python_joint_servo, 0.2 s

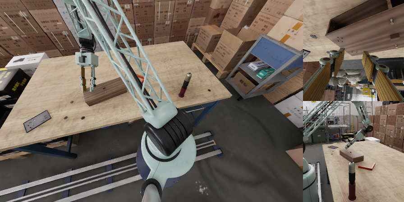R joints 20 46 99 33 76 28, 679 -47 106, -32 67 -67, -91 -40 4, 52. Torso joints 9. Base. Camera 17 148 668, 29 -49 -82, -86 -51 0
arm.servo_j([0.346, 0.808, 1.725, 0.568, 1.323, 0.480])
arm.gripper.move(0.052)
torso.move(0.009)
base.move(0.000, 0.000, 0.000)

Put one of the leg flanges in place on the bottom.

arm.servo_j([0.216, 0.732, 1.774, 0.461, 1.171, 0.537])
arm.gripper.move(0.051)
